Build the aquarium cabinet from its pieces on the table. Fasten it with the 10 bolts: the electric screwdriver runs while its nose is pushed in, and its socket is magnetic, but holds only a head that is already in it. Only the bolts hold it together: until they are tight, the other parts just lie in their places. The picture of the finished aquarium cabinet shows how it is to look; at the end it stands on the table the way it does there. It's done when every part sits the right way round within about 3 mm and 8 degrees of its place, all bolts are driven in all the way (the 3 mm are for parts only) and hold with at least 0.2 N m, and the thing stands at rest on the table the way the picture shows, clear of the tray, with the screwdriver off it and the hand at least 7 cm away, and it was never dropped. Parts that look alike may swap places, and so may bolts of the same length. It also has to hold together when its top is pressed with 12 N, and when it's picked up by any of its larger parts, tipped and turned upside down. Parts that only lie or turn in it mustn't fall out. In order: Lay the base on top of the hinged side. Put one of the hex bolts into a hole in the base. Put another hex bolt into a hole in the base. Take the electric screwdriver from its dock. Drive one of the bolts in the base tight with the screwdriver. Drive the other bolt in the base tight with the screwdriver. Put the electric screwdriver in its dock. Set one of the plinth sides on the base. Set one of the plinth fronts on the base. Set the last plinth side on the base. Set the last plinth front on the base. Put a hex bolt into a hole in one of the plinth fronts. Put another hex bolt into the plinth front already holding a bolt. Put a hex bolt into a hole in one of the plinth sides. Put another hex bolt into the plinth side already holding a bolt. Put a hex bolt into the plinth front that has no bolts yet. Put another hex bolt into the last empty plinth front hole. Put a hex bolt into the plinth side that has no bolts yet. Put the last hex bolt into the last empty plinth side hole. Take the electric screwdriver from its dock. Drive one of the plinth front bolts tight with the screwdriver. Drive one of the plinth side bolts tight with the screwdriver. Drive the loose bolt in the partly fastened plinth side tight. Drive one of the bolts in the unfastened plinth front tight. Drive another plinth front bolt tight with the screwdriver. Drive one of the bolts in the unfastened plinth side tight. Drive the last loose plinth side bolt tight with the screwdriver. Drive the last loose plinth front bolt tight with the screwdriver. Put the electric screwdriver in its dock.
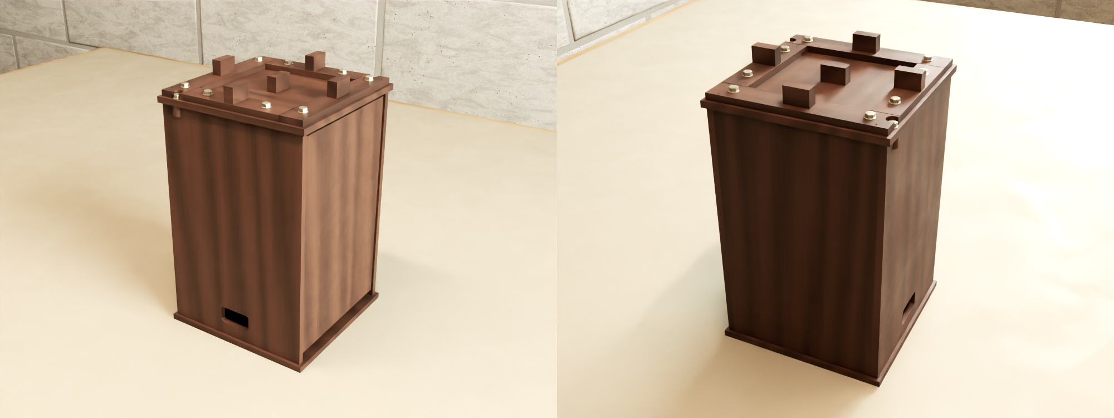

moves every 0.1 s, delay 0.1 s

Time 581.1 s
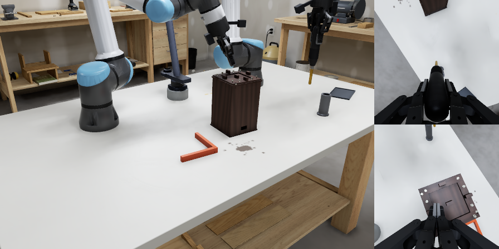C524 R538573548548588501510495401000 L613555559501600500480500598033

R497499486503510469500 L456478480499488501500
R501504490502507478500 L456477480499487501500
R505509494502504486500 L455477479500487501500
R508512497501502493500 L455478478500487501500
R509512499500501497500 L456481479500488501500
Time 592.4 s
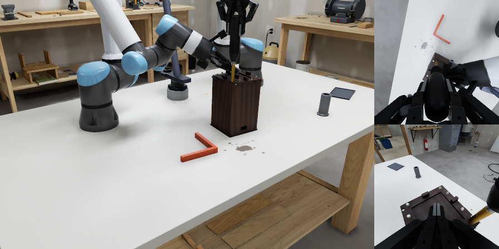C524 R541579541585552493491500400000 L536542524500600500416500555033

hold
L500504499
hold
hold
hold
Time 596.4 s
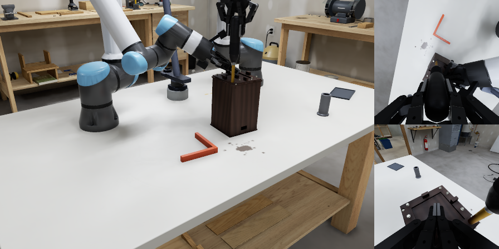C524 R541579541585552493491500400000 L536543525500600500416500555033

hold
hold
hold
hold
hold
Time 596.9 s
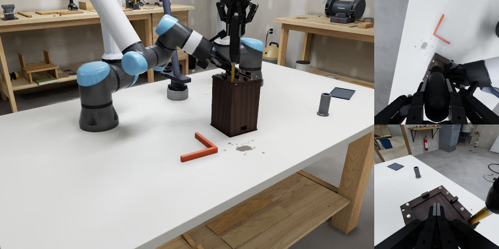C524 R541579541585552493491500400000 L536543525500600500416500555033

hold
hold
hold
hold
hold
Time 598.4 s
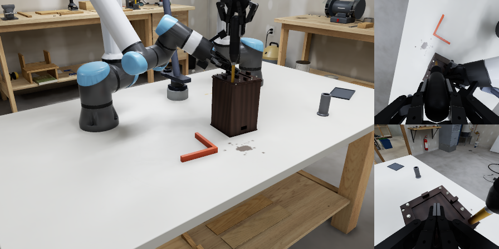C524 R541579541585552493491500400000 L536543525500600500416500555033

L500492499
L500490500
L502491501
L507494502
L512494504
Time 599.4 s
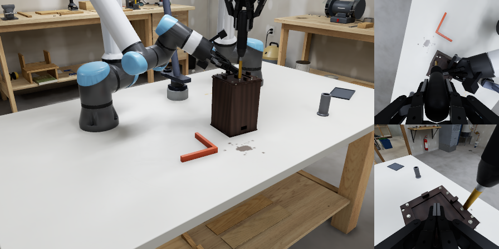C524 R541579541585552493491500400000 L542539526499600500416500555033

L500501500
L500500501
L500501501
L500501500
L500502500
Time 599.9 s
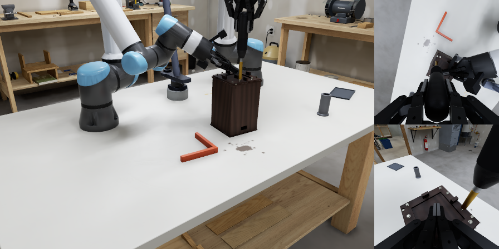C524 R541579541585552493491500400000 L543540526500600499416500555033

L500503500
L499504500
L499505501
L500506501
hold
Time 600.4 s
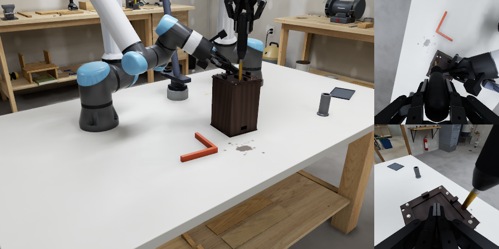C524 R541579541585552493491500400000 L542541527500600499416500555033

hold
hold
hold
hold
hold
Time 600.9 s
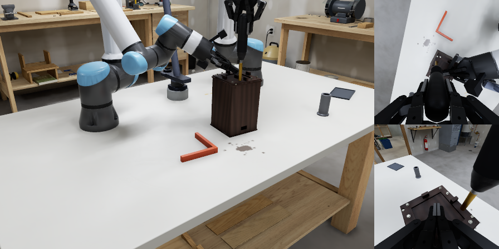C524 R541579541585552493491500400000 L543542527500600499416500555033

hold
hold
hold
hold
hold
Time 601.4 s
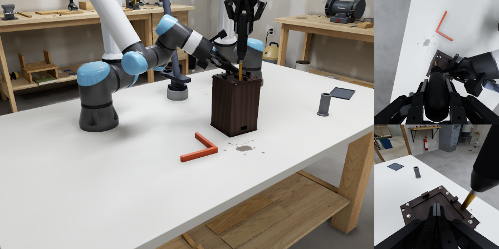C524 R541579541585552493491500400000 L543542527500600499416500555033

hold
hold
hold
hold
hold
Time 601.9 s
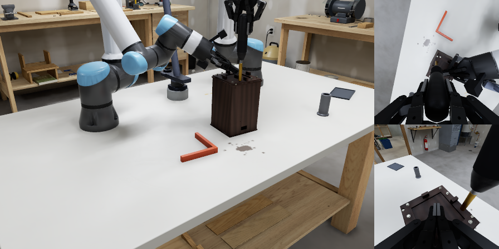C524 R541579541585552493491500400000 L543542527500600499416500555033

hold
hold
hold
hold
hold
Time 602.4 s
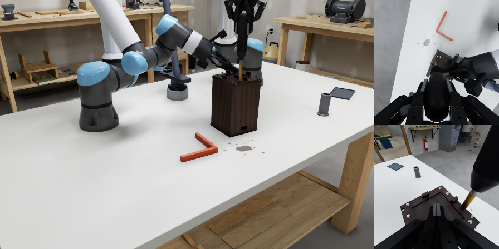C524 R541579541585552493491500400000 L543542527500600499416500555033

hold
hold
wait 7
L500503500
L500504499
hold
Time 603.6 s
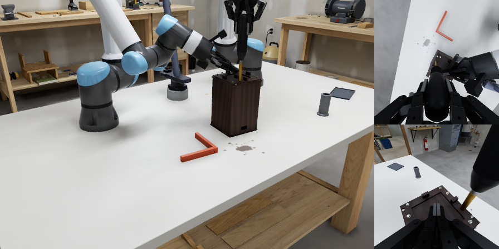C524 R541579541585552493491500400000 L543542527500600499416500555033

hold
hold
hold
L500503500
hold
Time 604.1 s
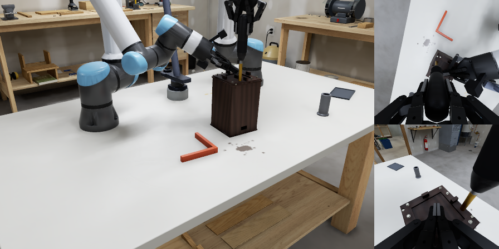C524 R541579541585552493491500400000 L543542527500600500416500555033

hold
hold
hold
L501503500
hold
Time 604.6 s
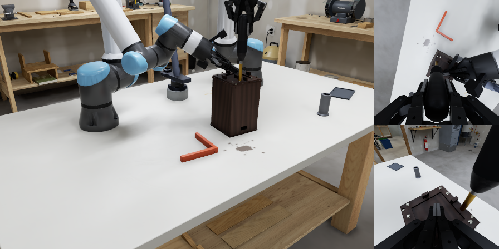C524 R541579541585552493491500400000 L543542527500600500416500555033

hold
hold
hold
hold
L500503500
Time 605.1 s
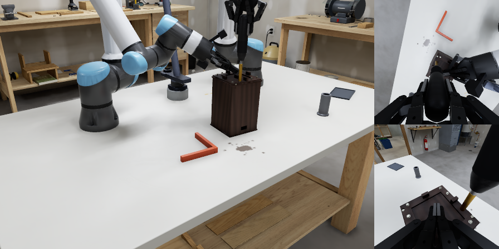C524 R541579541585552493491500400000 L543542527499600500416500555033

hold
L500503500
L500504500
hold
hold
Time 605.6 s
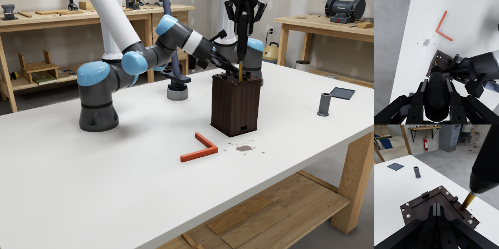C524 R541579541585552493491500400000 L543543527500600500416500555033

hold
hold
hold
L499503500
hold
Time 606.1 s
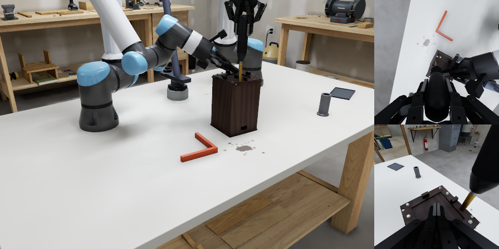C524 R541579541585552493491500400000 L543543527500600500416500555033

hold
hold
L500503500
hold
L500503500
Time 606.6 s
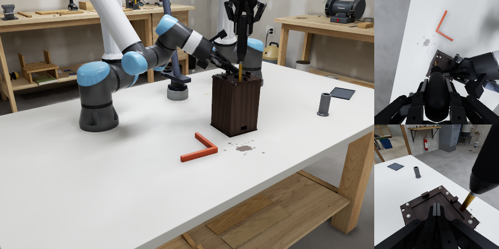C524 R541579541585552493491500400000 L543543527500600500416500555033

hold
hold
L500503501
hold
hold
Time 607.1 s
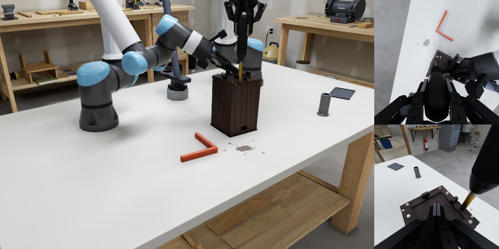C524 R541579541585552493491500400000 L543543527500600499416500555033

hold
hold
L501503500
hold
hold
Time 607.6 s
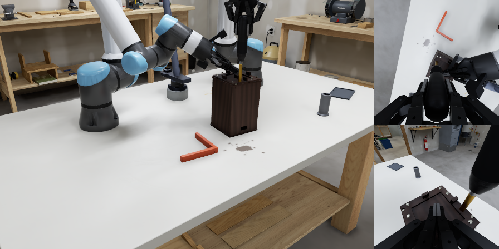C524 R541579541585552493491500400000 L543543527499600499416500555033

hold
hold
hold
hold
hold
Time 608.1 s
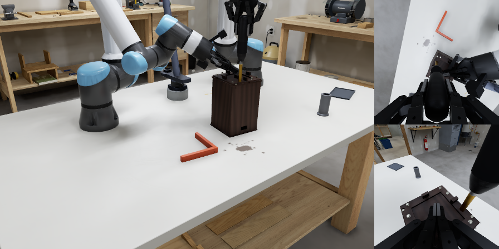C524 R541579541585552493491500400000 L543543527499600499416500555033

hold
hold
hold
hold
hold
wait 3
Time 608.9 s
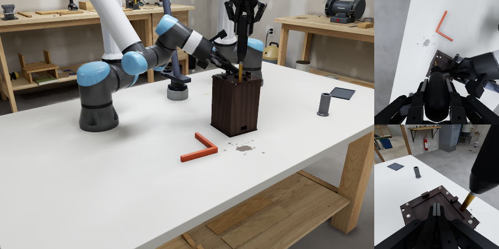C524 R541579541585552493491500400000 L543543527499600499416500555033

hold
hold
hold
hold
hold
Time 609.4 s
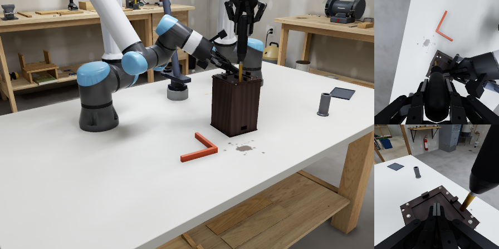C524 R541579541585552493491500400000 L543543527499600499416500555033

hold
hold
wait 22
L500503500
L500501500
L501498500
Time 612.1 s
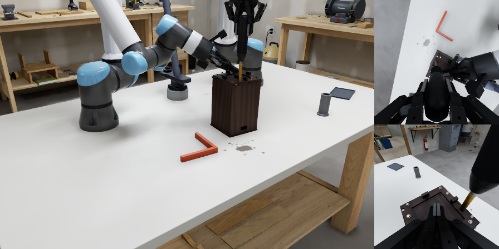C524 R541579541585552493491500400000 L543543527500600499416500555033

L501495500
L500492500
L500490500
L501492500
L506493503
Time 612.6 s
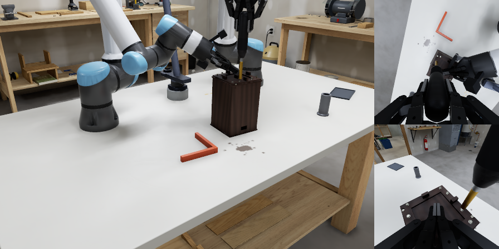C524 R541579541585552493491500400000 L543540527500600499416500555033

L511492506
L517494509
L521498512
L519502511
L515503509
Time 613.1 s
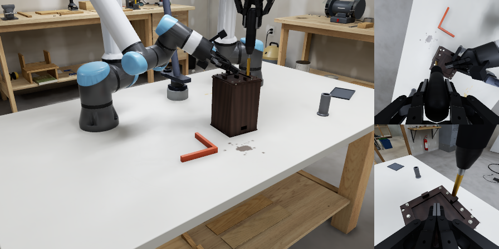C524 R541579541585552493491500400000 L551538531499600499416500555033

L508504505
L503502501
L500502499
L499502499
L499501500
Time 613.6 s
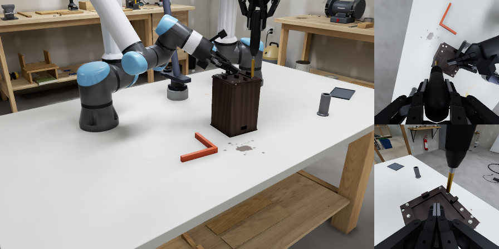C524 R541579541585552492491500400000 L554540532500600500416500555033

L499501501
L500501501
L500502500
L500502500
L500504500
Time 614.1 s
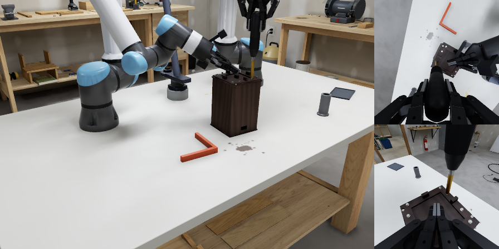C524 R541579540585552492491500400000 L554541533500600500416500555033

L500505500
L500505499
hold
L500504500
hold
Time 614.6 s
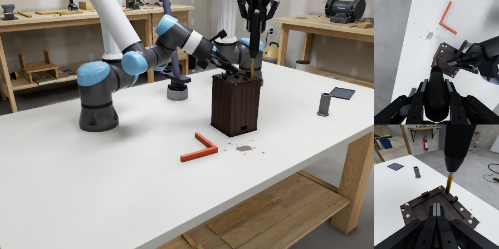C524 R541579540585552492491500400000 L554542533500600500416500555033

L500503500
hold
hold
hold
hold
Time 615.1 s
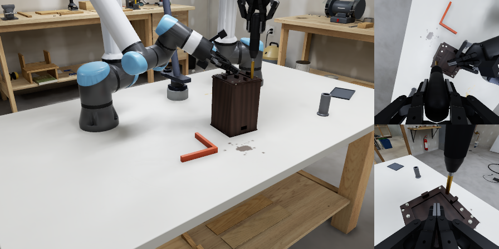C524 R541579540585552492491500400000 L554542533500600500416500555033

hold
L500504500
hold
hold
L500503500
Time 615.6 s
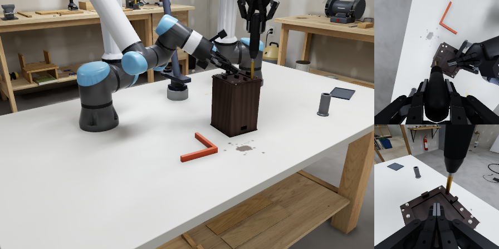C524 R541579540585552492491500400000 L554542533500600500416500555033

hold
hold
hold
hold
hold
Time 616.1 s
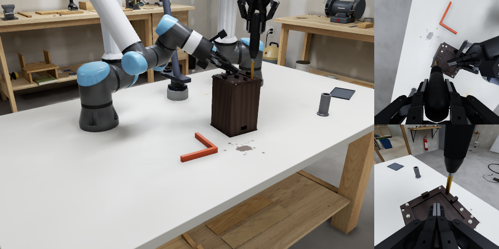C524 R541579540585552492491500400000 L554542533500600500416500555033

hold
L501503499
hold
hold
L500503500
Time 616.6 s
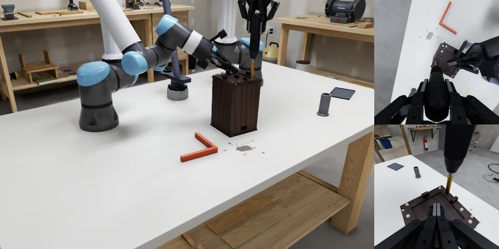C524 R541579540585552492491500400000 L554542533499600500416500555033

hold
hold
L500503500
L499503500
hold
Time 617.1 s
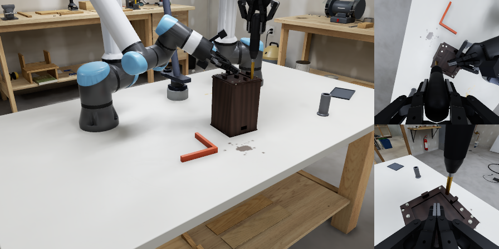C524 R541579540585552492491500400000 L554542533500600500416500555033

hold
hold
L500504500
hold
hold
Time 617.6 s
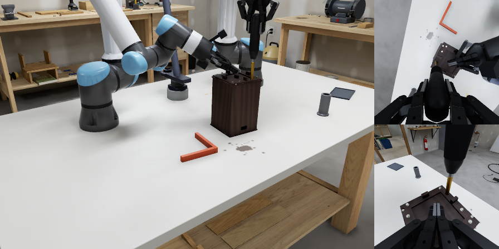C524 R541579540585552492491500400000 L554543533500600500416500555033

hold
hold
hold
L500504499
hold
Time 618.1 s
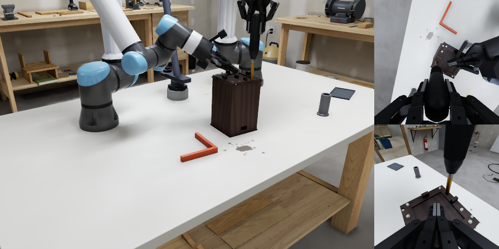C524 R541579540585552492491500400000 L554543533500600500416500555033

hold
hold
hold
L500504500
hold
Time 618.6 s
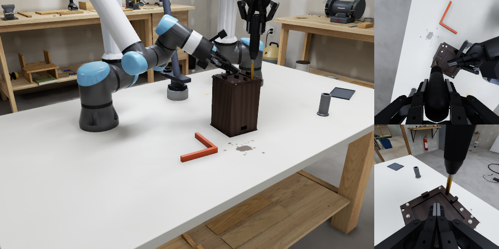C524 R541579540585552492491500400000 L554543533500600500416500555033

hold
hold
L500504500
hold
hold
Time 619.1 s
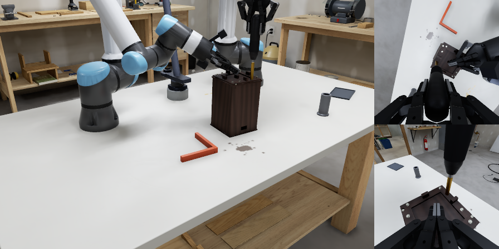C524 R541579540585552492491500400000 L554543533500600500416500554033

L500503499
hold
L500504499
hold
hold
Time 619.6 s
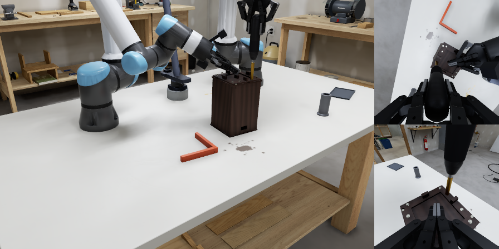C524 R541579540585552492491500400000 L554543532500600500416500555033

hold
hold
hold
hold
hold
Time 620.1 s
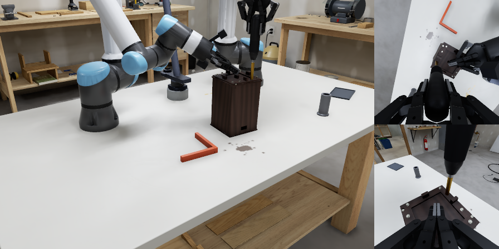C524 R541579540585552492491500400000 L554543532500600500416500555033

hold
hold
hold
hold
hold
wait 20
